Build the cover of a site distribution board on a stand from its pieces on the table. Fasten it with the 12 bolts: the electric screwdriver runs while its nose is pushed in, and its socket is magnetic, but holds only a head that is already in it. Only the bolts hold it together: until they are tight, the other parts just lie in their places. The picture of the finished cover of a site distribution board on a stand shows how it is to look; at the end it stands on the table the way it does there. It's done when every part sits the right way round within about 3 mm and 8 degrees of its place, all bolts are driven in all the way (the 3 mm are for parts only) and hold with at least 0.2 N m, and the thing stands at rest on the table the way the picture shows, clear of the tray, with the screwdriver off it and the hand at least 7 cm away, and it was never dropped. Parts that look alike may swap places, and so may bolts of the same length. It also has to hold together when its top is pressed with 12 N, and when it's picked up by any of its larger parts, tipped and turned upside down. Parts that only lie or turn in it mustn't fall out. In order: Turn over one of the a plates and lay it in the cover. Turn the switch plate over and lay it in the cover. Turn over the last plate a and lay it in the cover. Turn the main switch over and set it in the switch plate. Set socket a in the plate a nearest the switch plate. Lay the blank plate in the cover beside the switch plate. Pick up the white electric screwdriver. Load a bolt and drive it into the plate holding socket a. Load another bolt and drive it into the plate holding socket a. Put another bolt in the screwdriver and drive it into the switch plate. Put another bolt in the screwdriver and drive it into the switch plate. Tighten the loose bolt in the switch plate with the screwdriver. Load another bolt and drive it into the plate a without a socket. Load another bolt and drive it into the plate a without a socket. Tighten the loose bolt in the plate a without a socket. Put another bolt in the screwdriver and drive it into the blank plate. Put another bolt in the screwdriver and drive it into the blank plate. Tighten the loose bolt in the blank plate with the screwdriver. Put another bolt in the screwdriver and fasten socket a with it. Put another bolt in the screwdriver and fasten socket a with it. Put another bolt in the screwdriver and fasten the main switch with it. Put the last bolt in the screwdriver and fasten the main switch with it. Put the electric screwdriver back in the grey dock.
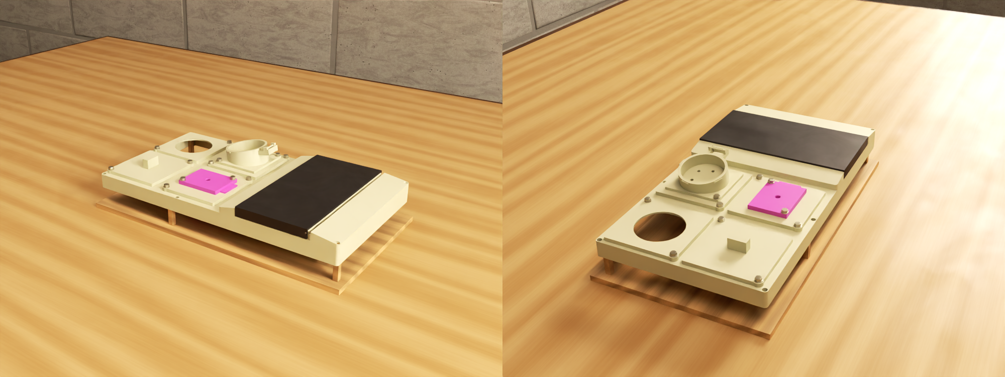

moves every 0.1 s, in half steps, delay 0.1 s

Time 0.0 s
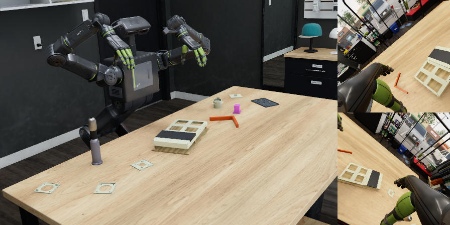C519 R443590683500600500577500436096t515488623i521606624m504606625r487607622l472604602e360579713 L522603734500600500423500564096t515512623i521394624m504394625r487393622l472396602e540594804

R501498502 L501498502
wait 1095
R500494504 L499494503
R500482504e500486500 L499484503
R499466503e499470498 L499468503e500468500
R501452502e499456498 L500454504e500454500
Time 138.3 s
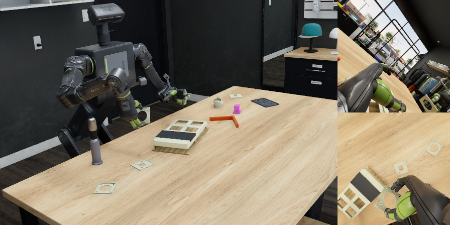C519 R463636641531552579499584445053t515512624i524579625m506581625r490543556l478542551e386614655 L499639707467498406407521532090t515506625i524400625m506401625r490460566l479461560e482669831

R545496562518498491500
R543500563518498491500
R543502565520498490500
R542506568521498492500e516524511
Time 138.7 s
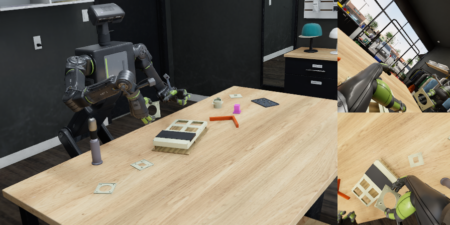C519 R474636656533536587506591460053t515512624i524579625m506581625r490543556l478542551e392621657 L499639707467498406407521532090t515506625i524400625m506401625r490460566l479461560e482669831

R539510568519500493500
R538512566518500491500
R537510564518498491500
R535508568518498491500
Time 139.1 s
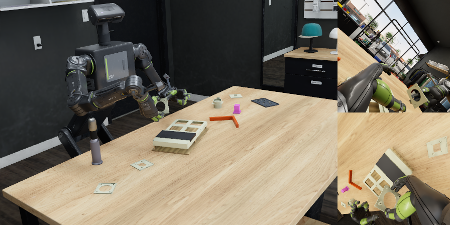C519 R483637671534521592513596473053t515512624i524579625m506581625r490543556l478542551e396627660 L499639707467498406407521532090t515506625i524400625m506401625r490460566l479461560e482669831

R533506569518498491500
R530504564516498492500
R527502552515500493500
R520502537511500495500
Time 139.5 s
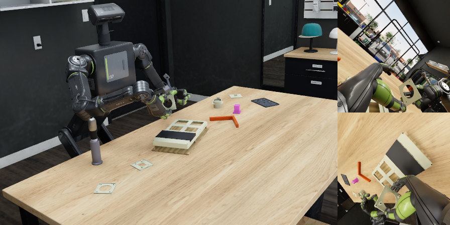C519 R490639685533507594518597486053t515512624i524579625m506581625r490543556l478542551e399634664 L499639707467498406407521532090t515506625i524400625m506401625r490460566l479461560e482669831

R512502523
R504498510502500499500
hold
R498498501
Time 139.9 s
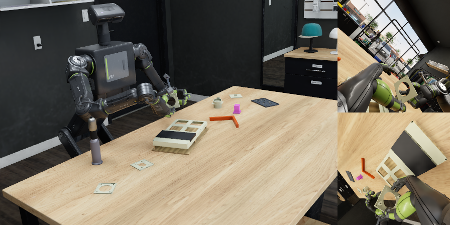C519 R493639689533503594520598490053t515512624i524579625m506581625r490543556l478542551e400635665 L499639707467498406407521532090t515506625i524400625m506401625r490460566l479461560e482669831

hold
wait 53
L498498501
L498498497
L496498490499500498500
